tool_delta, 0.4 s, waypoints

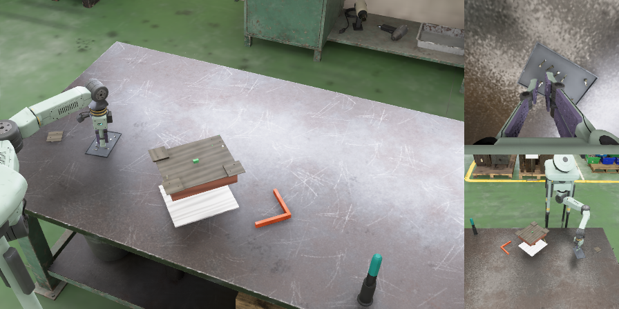R -531 1404 1562, -8 100 -3, -24 1 97, 12. Base. Camera 1448, -1 69 73, 100 1 0

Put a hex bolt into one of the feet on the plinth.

R501500509500500501498 B500500500
